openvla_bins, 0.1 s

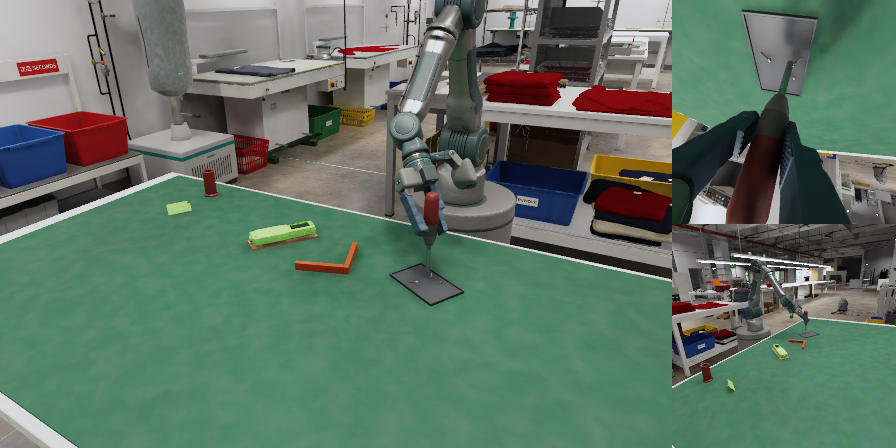R 228 10 1038, 25 92 -31, 95 -16 28, 32. Base. Camera 588, -2 -90 -43

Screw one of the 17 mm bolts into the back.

130 129 128 128 128 128 57 128 128 128
